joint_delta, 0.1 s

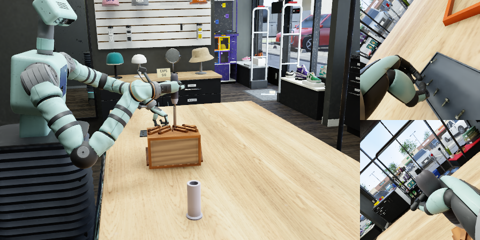R joints 31 31 -6 122 37 -55 121, 578 -155 313, 53 85 -2, 85 -53 -1, 0, tips 11 46 97, 17 26 96, 5 35 64. L joints 46 59 -51 103 61 -59 55, 537 219 21, -2 -4 -100, -95 31 0, 0, tips 15 -30 91, 15 -49 92, 6 -36 62. Torso joints 210. Base. Camera 354 -1507 543, 16 95 -27, 99 -17 -3

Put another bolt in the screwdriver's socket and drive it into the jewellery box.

R502498499500498497501500t509513493i501493495m500500497 Lt500500500i500500500m499500500 B500500500
